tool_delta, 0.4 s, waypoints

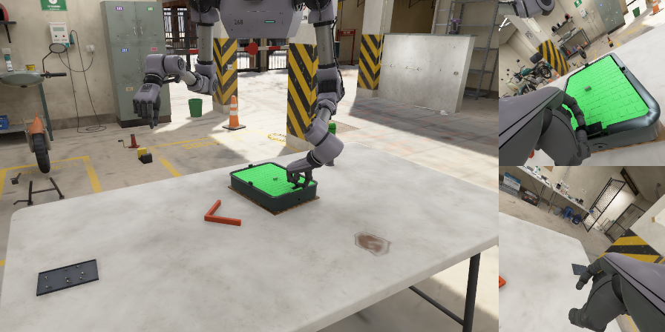R -339 321 1228, -1 100 -9, -17 -9 -98, 18, tips 15 23 124, 22 69 125, 5 44 74, -11 40 66, -27 38 60. L 172 559 1214, -6 99 8, 82 10 -57, 0, tips 16 -37 108, 22 -55 109, 5 -44 66, -12 -42 58, -28 -39 53. Base. Camera 641, 0 37 93, 100 1 0

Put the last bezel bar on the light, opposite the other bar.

R500500500500500500500t500500500i500500500m500500499r500499500l500500500 L501500503500500501501t501497499i500504498m500500499r500500499l500500500 B500499500
